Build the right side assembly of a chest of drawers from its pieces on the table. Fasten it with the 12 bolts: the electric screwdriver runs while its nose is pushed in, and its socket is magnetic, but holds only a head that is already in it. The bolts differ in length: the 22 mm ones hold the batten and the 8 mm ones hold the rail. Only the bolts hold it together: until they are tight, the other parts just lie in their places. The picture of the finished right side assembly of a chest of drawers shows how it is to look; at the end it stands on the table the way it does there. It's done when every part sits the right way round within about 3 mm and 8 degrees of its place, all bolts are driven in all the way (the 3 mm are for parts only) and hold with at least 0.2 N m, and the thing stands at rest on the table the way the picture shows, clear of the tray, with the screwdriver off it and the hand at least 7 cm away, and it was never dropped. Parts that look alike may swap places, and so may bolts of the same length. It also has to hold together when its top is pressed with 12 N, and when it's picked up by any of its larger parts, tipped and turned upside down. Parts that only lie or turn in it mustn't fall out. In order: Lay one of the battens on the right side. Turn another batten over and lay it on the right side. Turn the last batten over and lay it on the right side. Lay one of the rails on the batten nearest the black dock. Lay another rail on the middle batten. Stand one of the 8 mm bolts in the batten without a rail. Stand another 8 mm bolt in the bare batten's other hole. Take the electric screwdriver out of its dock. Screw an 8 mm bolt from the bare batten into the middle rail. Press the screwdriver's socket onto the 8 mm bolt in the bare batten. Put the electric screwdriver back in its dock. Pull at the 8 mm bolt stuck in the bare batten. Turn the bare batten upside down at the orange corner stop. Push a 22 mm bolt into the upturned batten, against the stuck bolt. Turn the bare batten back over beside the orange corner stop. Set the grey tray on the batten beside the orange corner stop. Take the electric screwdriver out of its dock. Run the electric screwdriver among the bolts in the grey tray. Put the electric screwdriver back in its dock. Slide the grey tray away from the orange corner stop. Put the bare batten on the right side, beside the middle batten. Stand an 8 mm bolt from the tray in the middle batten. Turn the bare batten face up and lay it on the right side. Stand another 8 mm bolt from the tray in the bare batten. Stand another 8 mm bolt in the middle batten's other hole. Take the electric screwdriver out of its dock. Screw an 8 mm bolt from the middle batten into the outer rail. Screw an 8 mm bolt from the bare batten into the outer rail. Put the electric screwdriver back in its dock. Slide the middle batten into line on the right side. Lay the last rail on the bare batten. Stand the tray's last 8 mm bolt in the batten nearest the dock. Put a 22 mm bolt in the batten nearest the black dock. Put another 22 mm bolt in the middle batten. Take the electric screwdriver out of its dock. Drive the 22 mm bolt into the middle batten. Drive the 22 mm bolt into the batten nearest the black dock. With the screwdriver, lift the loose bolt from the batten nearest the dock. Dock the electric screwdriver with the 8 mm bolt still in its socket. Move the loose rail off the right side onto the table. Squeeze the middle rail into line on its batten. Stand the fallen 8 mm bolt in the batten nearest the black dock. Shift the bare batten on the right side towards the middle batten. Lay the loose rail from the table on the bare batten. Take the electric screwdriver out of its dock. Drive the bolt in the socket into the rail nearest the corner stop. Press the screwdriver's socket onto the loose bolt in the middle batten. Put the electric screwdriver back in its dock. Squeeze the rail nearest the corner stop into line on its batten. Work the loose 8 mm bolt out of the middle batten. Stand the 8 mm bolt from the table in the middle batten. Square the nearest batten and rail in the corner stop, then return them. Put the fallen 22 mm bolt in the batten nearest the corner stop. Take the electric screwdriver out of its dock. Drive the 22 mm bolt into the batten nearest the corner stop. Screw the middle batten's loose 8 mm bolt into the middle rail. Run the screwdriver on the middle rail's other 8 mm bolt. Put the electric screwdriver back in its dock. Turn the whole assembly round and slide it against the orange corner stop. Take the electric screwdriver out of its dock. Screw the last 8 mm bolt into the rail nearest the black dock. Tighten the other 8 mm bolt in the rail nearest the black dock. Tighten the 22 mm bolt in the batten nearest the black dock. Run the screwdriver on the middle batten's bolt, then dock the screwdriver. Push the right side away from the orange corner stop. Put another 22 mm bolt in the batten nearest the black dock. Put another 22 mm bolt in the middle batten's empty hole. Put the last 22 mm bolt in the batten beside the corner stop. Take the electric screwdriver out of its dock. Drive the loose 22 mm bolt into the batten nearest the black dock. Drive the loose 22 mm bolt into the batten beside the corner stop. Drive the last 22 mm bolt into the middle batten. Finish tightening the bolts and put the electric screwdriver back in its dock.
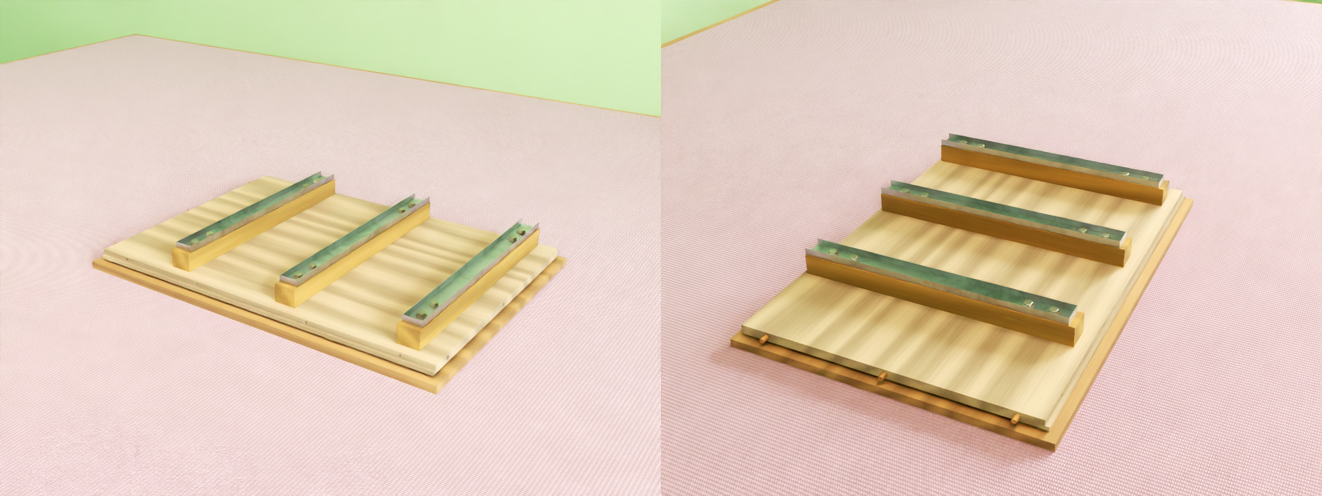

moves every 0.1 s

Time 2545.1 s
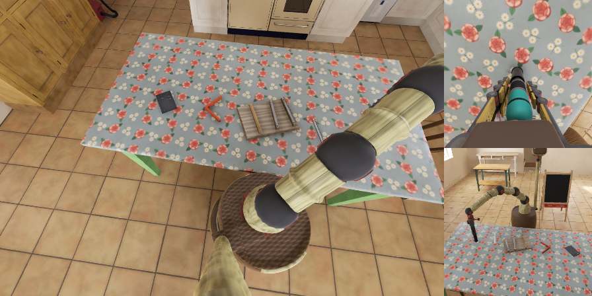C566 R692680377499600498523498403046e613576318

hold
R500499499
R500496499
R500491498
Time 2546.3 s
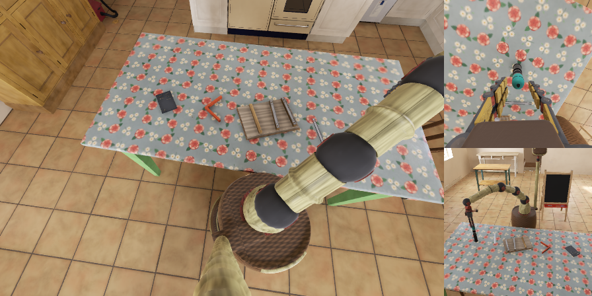C566 R692652377499600498523498403052e610568316

R499474498
R499482498
R499488498
R499495498
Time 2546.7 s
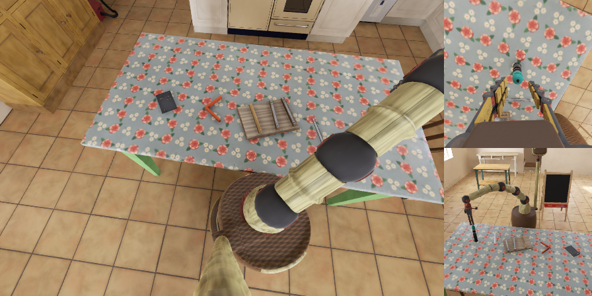C566 R692645377498600498523498403052e609567315

hold
hold
hold
R499498498500500499484
R496498499500499499500
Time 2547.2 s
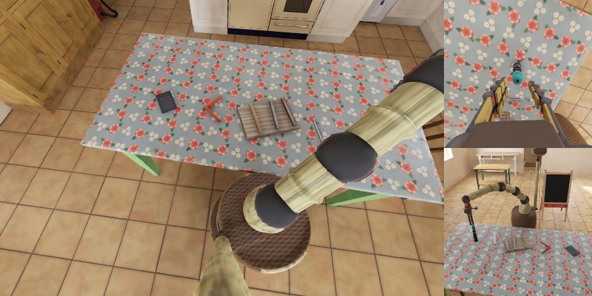C566 R692646377499600498523498403052e609567315

R490497500500498500500
R481495502500495500500
R471493504500491500500
R461494505500487500500
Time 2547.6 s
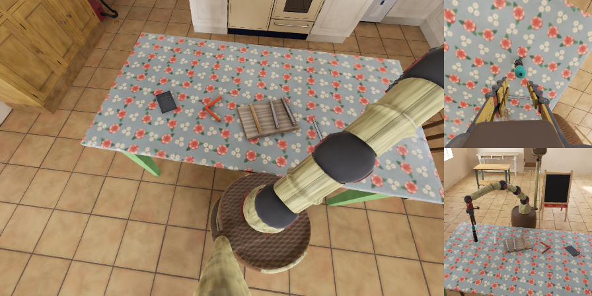C566 R685645378499600498531498405041e604562314

R453496506500485500500
R449501507501483500500
R448506507501483500500
R449513507500483500500
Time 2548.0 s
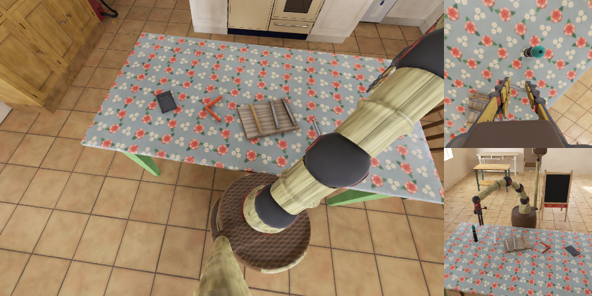C566 R665646382501600498552498415036e591551312

R450518508500482501500
R450522508500482501500
R451523508501483501500
R451523507501483501500
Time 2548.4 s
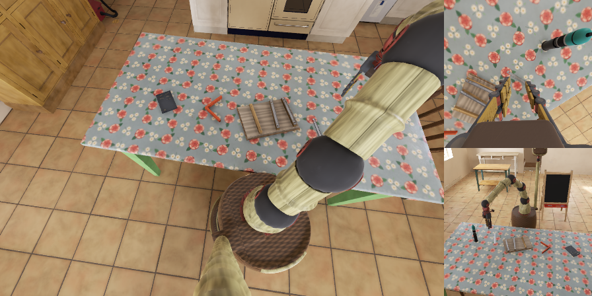C566 R644655386501600498573498431036e581547311

R451524506501483500500
R451524506501483500500
R451523507500482501500
R452522508500482501500
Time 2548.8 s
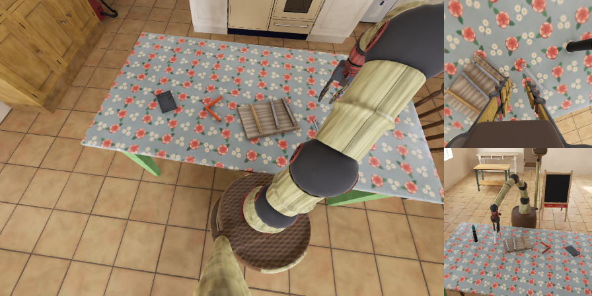C566 R623666389502600499588498452036e573546313

R451523507501483501500
R452523506501483501500
R452523506501483501500
R453523508501482501500
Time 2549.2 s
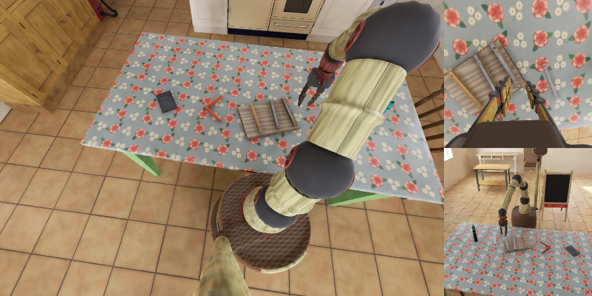C566 R603677393502600500597498476036e565547315

R452522508501482501500
R454522507501484501500
R457522506501485501500
R465521504501488501500
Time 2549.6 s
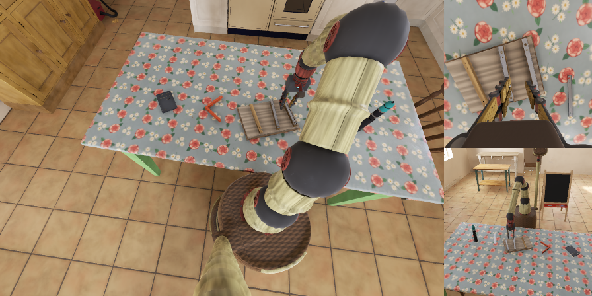C566 R586686396501600500600499498036e559549320

R475518502501491501500
R485513501500495501500
R493507500500498500500
R498503499
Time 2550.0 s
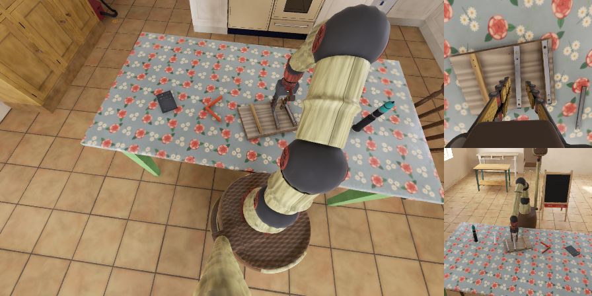C566 R576694397501600500599499510036e557552323

hold
hold
hold
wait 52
R499499499
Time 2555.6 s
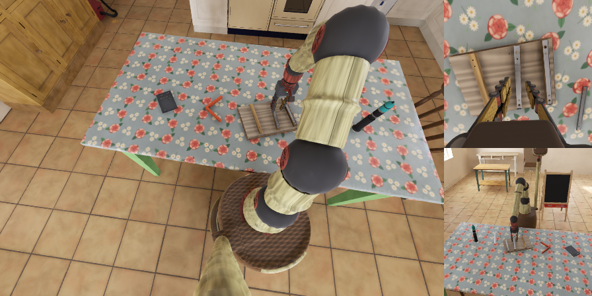C566 R576695397501600501600499510036e557552324

R499501499
R499504499
R500507498
R500510498500500500492
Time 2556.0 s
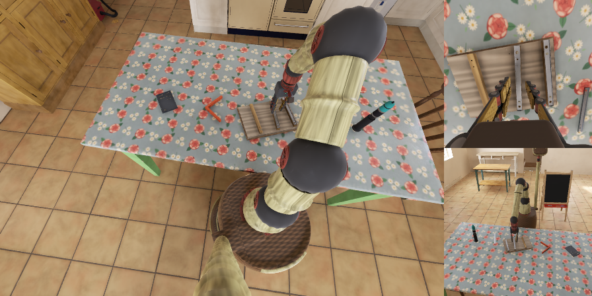C566 R576697397501600501600499510036e557553325

R500512497
R500513498
R500512498501500500500
R500510498
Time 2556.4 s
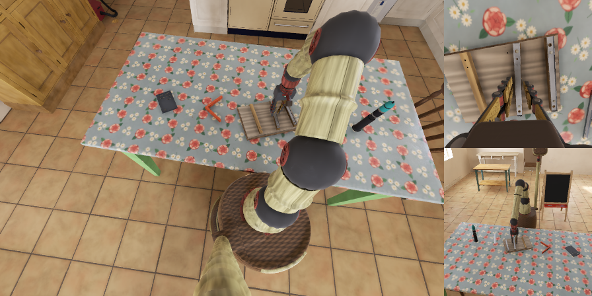C566 R576702397501600501599499510027e558556327

R499507498
R499505498
R499503499
R500501499
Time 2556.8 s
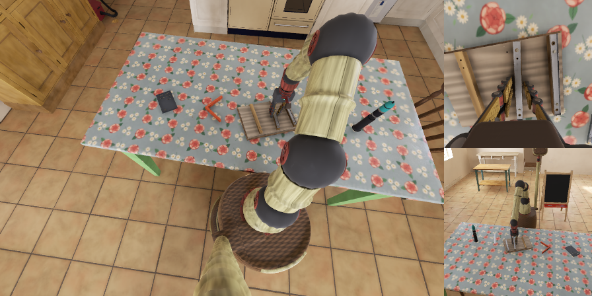C566 R576706396501600501600499510028e558558329

hold
hold
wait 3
R499499499500500500495
hold
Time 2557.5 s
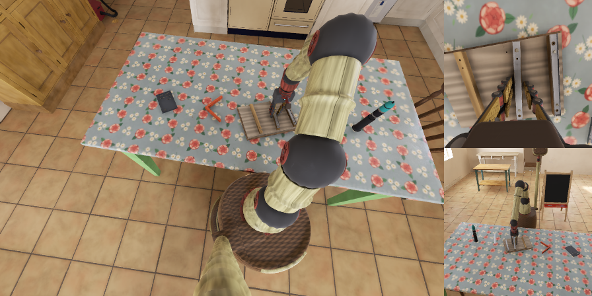C566 R576706396501600501600499510028e558558329

hold
R500498499500500500505
hold
hold
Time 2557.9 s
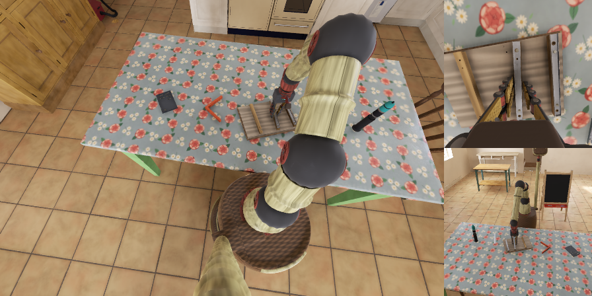C566 R576706396501600501600499510023e558558329

R499498499500500500497
hold
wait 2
R500498499500500500494
hold
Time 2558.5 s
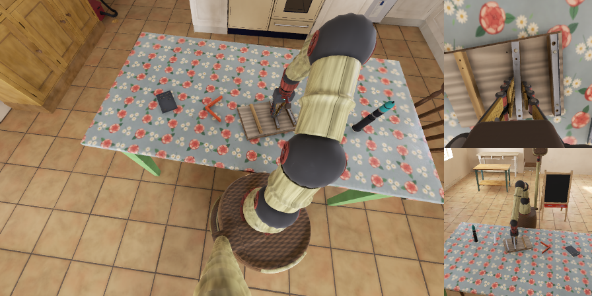C566 R576706396501600501600499510017e558558329

hold
hold
R499498499501500500494
hold
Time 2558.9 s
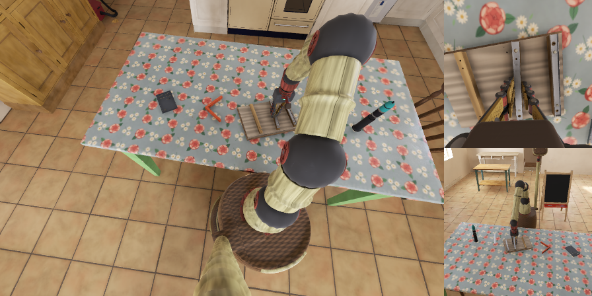C566 R576706396501600501599499510017e558558329

hold
hold
R500498499500500500490
hold
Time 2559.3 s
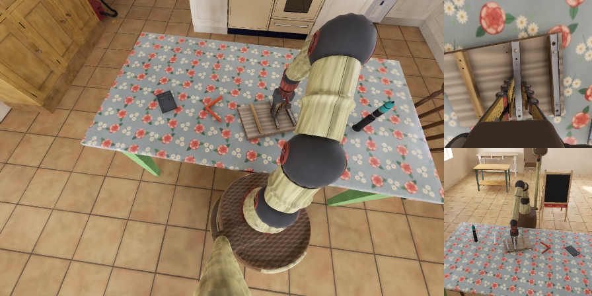C566 R576706397501600501599499510016e558558329

hold
hold
hold
hold
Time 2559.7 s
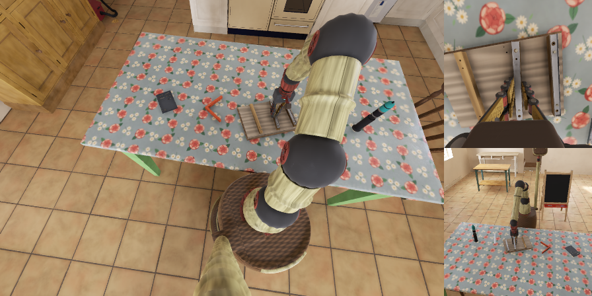C566 R576706397500600501599499510016e558558329

hold
hold
hold
R499497498
